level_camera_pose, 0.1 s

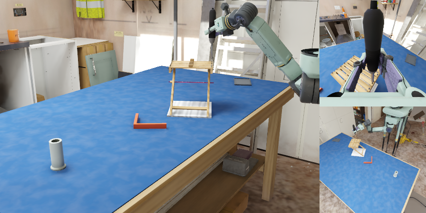R 225 179 1571, -39 34 85, 91 -1 42, 28. Base. Camera 529, 0 32 95, 100 1 0
R556545643461534585591499542028 B500500500

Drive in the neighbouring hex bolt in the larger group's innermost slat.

R556546642461535585591499542001
